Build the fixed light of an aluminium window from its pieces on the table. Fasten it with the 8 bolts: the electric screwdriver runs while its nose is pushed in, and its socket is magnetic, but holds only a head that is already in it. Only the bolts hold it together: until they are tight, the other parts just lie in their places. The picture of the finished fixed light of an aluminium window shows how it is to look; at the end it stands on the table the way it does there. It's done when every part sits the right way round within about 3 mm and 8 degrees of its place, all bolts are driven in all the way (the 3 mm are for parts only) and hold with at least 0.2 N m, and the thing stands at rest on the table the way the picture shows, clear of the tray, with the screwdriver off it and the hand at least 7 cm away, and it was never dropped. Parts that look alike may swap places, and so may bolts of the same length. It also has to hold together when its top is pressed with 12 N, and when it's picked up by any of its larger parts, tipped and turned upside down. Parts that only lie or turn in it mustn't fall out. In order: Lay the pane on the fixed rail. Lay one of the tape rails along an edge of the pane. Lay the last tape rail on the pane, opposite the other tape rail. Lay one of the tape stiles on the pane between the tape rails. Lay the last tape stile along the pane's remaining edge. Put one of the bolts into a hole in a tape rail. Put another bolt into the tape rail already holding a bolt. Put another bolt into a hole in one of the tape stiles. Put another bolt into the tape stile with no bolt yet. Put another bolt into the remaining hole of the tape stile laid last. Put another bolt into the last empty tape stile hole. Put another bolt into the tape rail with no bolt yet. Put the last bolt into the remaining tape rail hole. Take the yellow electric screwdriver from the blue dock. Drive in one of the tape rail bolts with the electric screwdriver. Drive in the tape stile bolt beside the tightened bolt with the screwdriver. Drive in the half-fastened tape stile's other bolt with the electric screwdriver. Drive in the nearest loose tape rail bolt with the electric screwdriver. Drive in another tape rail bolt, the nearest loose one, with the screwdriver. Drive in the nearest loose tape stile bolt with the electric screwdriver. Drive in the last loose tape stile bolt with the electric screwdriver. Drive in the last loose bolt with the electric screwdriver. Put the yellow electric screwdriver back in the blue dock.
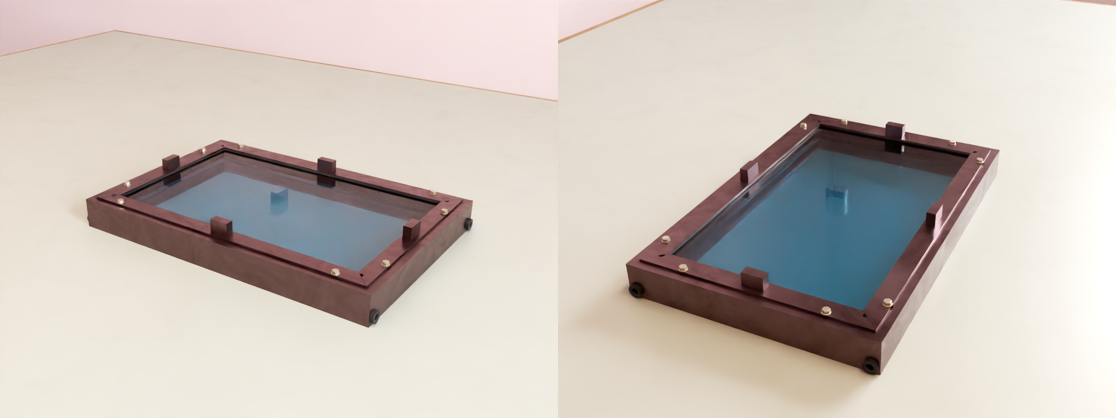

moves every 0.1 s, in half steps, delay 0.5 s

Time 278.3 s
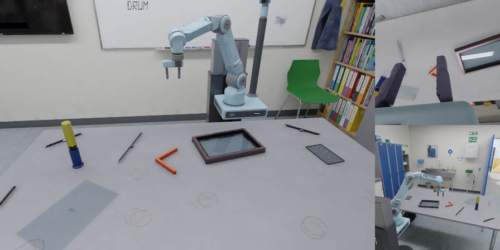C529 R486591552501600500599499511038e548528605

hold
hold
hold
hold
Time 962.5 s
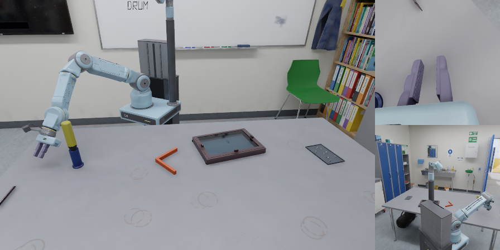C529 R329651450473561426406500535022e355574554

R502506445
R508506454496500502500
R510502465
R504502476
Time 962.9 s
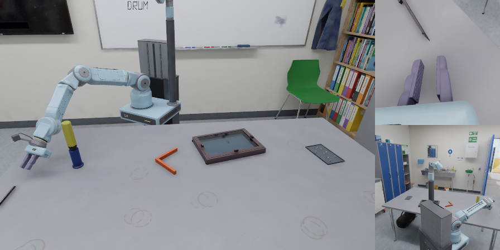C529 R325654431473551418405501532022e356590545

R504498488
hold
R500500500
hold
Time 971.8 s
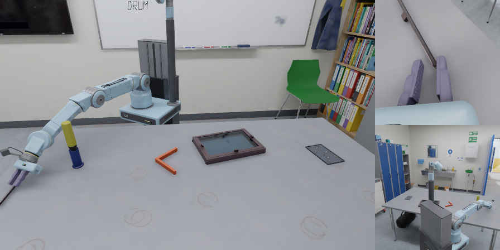C529 R324658417472549417405501532022e376613529

hold
R498500499500500500494
hold
hold
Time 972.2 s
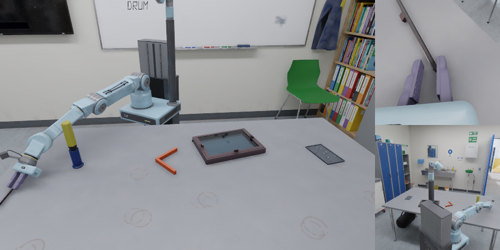C529 R325660415472549417405501532022e376620528

hold
R500500500500498500497
hold
R499500502500500500500
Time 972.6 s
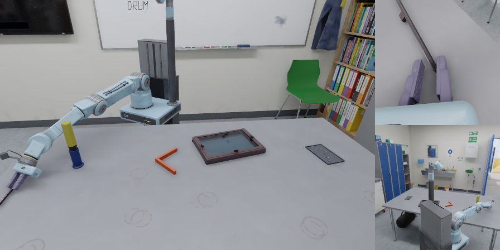C529 R324661415472549417405501532016e376621528

hold
hold
R500500500500500500496
hold
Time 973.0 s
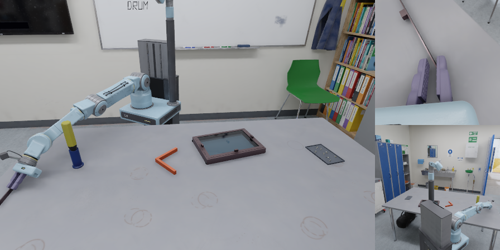C529 R324660415473549417405501531012e375621529

R500500500500500500497
hold
hold
hold
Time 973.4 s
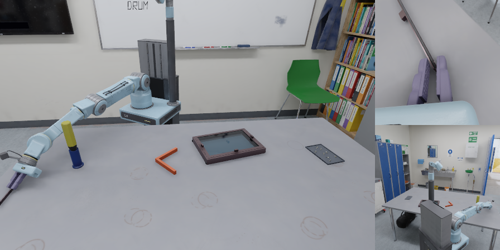C529 R324660415473549417405500531007e376620529

hold
hold
hold
hold
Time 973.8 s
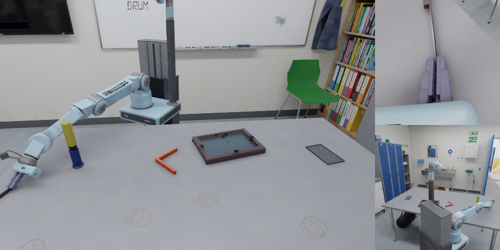C529 R324660415473549417405500531003e376620529

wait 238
R500498500
R499494502
R497488508500502500500
R497484515
R497486522500502500500
R498490530500504500500
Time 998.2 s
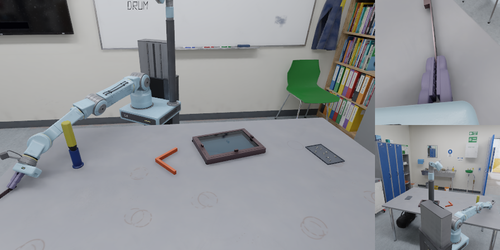C529 R324660415473549417405500531002e376620529

R500494532500504500500
R503496531
R504500529500502500500
R504496529e452478537
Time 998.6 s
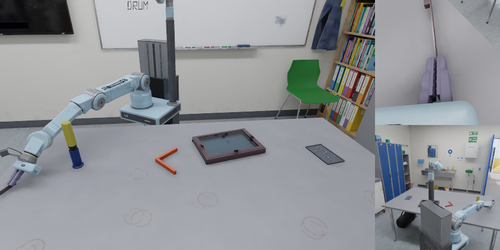C529 R323658418472549417405500533002e375609529

R505498538501502498500
R505498552501504498500
R503496558498506499500
R505498559498506499500
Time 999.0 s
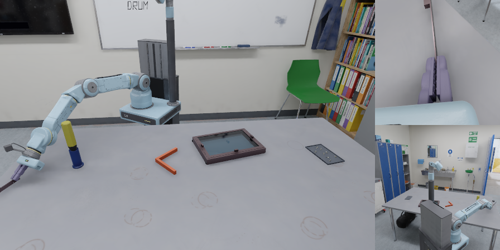C529 R324657426469549418406500535002e362599538

R507500563
R507498566498504499500
R511500568498506496500
R516500568496504492500
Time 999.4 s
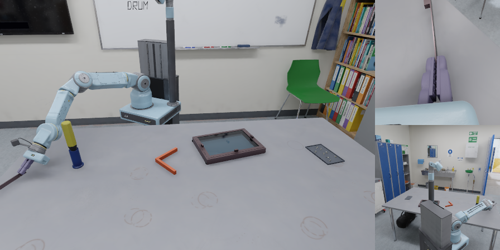C529 R325656436467549419407500538002e351593548

R520502570494504488500
R524504573493504485500
R527504570493502485500
R527506570493502485500
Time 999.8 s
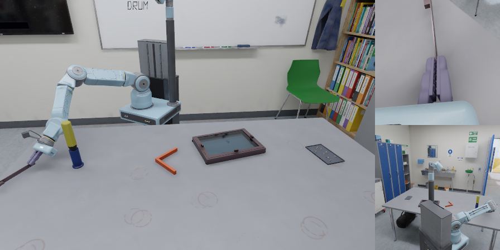C529 R327656452465548420409503541002e342589561

R525506569494502484500e459524566
R526506567494502484500
R524504573491504484500
R526504572491502484500
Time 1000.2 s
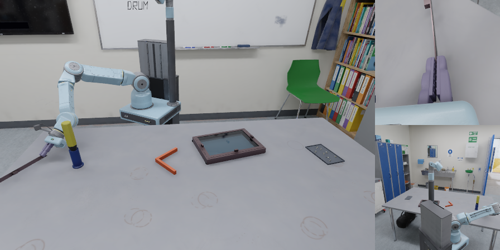C529 R332656466468547418410513543002e333588575

R524504573491502484500
R524504570493502485500
R524506570493502485500
R522504569495502487500
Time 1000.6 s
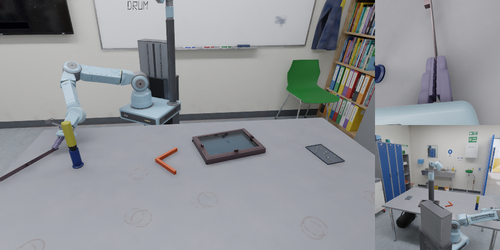C529 R338656481471547416414525543002e325593589

R520502555496502488500
R515500535497502490500
R507502517
hold
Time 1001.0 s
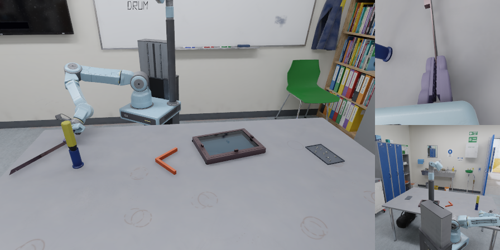C529 R343657497475545414418537543002e320598604

hold
hold
hold
hold
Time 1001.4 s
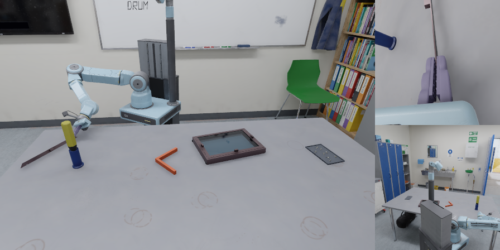C529 R347657506477544413421544543002e318601613

hold
hold
hold
hold
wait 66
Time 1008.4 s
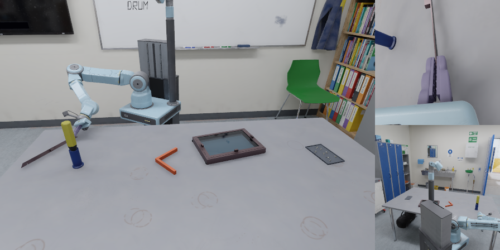C529 R347657506477544413421544543002e318601613

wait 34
R500502500
R500506500
R500508500
R502510501
R502510501
R503508500
R501506498
R500506500
hold
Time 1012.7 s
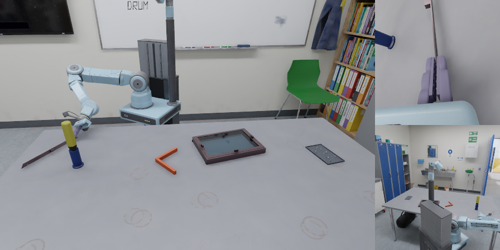C529 R347658506477544413421544543002e318603612

hold
hold
hold
hold
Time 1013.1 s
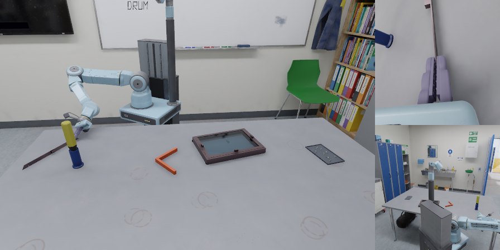C529 R347660506477544413421544543002e318605612

hold
hold
hold
R500500500500500500516
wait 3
R499500502
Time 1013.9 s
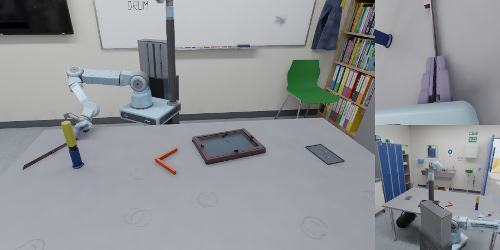C529 R347660506477544413421544543002e318605612

R495500504
R491500506
R488498506
R488496506
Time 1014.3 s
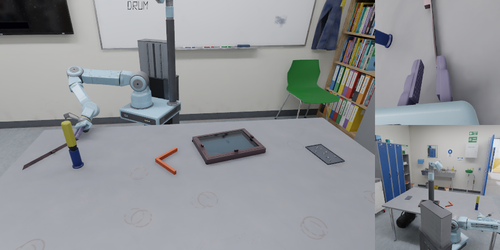C529 R347660506477544413421544543022e318605612

R490492508
R494490508
R496488509
R494488508
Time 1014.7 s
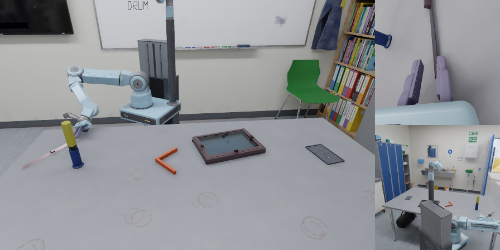C529 R345660507477544413421544543022e317605614

R495488507
R498492503
hold
hold
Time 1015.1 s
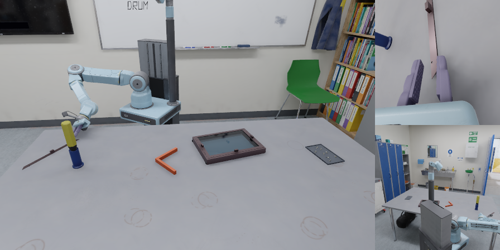C529 R344658509477544413421544543022e318602617

R500500500
hold
hold
hold
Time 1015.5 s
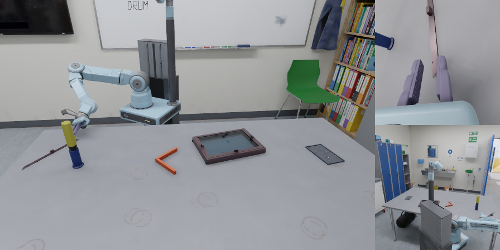C529 R343656509477544413421544543022e318600618

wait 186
R500498500
R500492497503498502500
R497488493507494505506
R496492485516484511500
R493496475525476520500
R490498466532468525500
R488502462536462525500
R488502462533458526500
R488502465530456523500
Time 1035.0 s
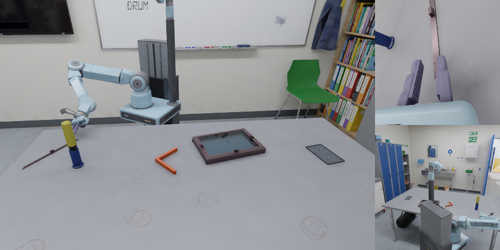C529 R342655507481550416415535540029e320592615

R487502466529454521500
R488500462531450519500
R489500460527448517500
R489500463524446514500e547498426
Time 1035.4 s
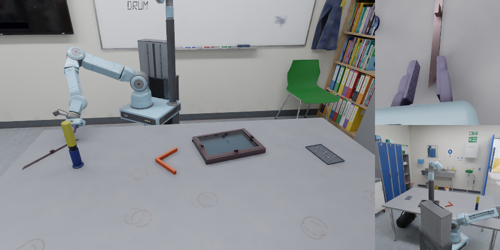C529 R340655499493567426402509517028e332569599

R489502468524446512500
R490504469520446509500
R490502466518444505500e493548454
R490504466515442503500
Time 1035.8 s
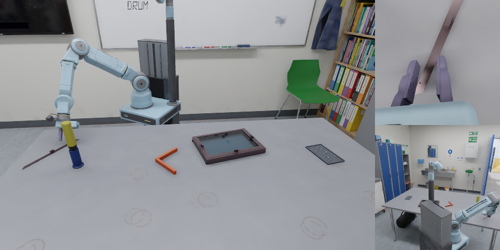C529 R337655491508581442402495479028e347558580

R490502466512444501500
R493502468510448497500
R493500475507460497500
R494500484504472498500
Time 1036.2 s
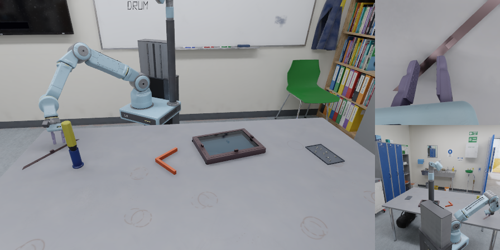C529 R335655484522588458417494444028e350564568

R497498490501484498500
R498500496501496498500
hold
hold
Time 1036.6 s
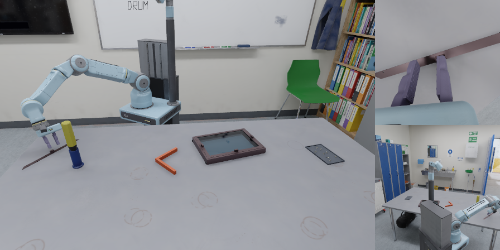C529 R333655477536590477446499416028e349578558

hold
hold
hold
hold
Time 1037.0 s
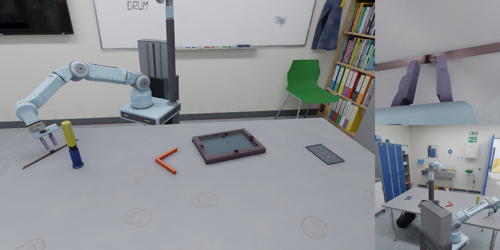C529 R332655476537590479450501413028e349582555

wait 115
R500504500
R498508499
R498514499
R497520500
R497520500
R497516500498500499500
R500512500
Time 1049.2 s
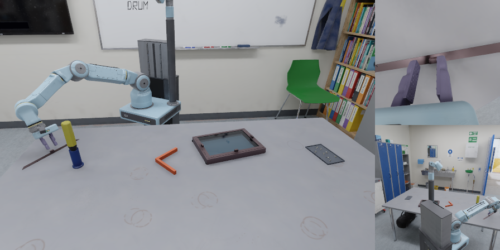C529 R332656476537590479450501413028e349583555

R499510502
hold
hold
R500500500500500500472
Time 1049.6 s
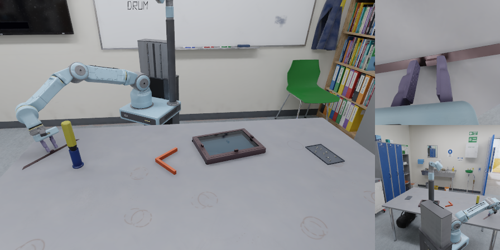C529 R332660476538590478450500413028e348585555

hold
hold
hold
hold
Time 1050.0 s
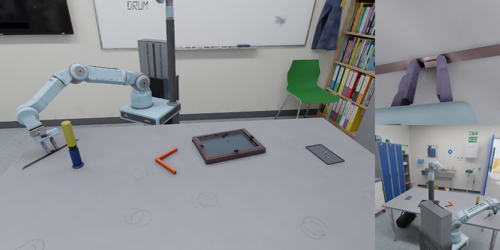C529 R332661477538590478450500413028e348586555

hold
hold
hold
hold
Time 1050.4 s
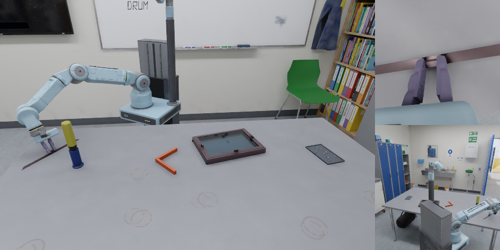C529 R332661477538590478450500413017e348586555

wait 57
R500498500
R500490500500498500500
R500480500500494500500
R500474507500482500500
R500476514500466500500
R501480523500452500500
R502486528502442501500
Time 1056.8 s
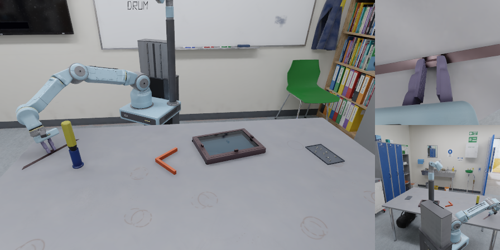C529 R332661477538590478450500413017e348585555

R500486532502438501500
R499490533500436500500
R498490535500436500500
R497488532502436501500
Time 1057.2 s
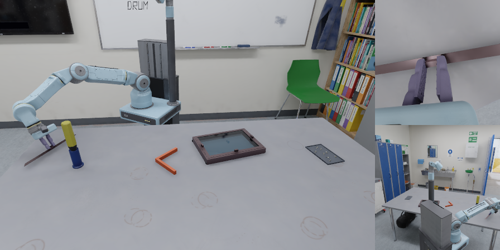C529 R331656480542590488472500404017e348586554

R498486530502436501500
R497486532502436501500
R497488532502438501500
R498490528500440500500e507486500
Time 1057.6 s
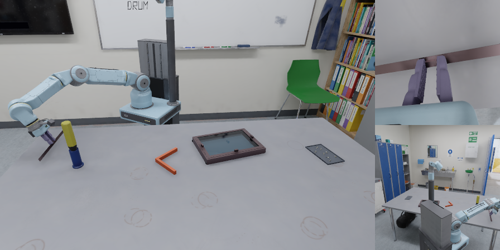C529 R331652488542590510525499403017e350588551

R495488528500440500500
R494486530502438501500
R495484528502436501500
R493486527500436500500
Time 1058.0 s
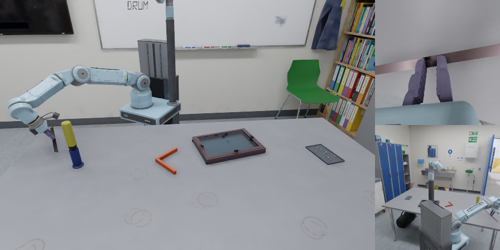C529 R331650494532590528567500425017e353586549

R492488529500436500500
R493488527500436500500
R496486524500440500500e503454527
R495486521499444502500
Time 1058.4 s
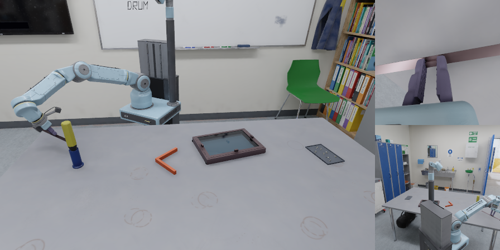C529 R330647500518590539591500459017e355580551

R495490518499454502500
R496494512500468500500
R498496506500484500500
hold
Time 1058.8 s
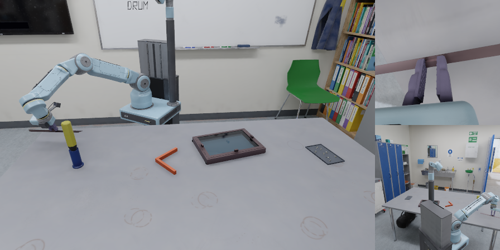C529 R328645506499591542600499505017e357570555

hold
hold
hold
hold
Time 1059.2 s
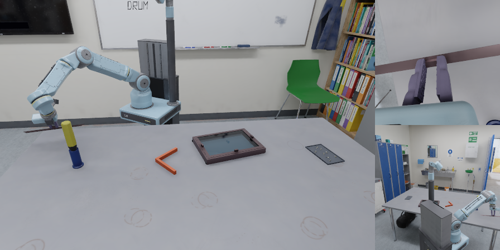C529 R327643508487591540595500530017e358564559

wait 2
B500501500
B497505500
B494509500
B491514500
B488519500
B485524500
B483527500
